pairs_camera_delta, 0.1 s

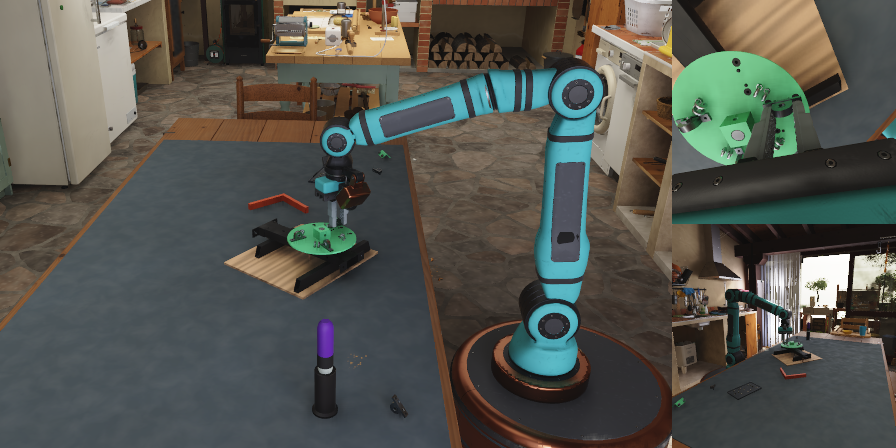R 5 -9 1737, -1 90 43, 84 -23 50, 21. Base. Camera 846, 1 -90 -43

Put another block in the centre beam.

position x=+0 y=+4 z=+3 rotation rx=-0.4 ry=+0.1 rz=-0.3 grip=-9
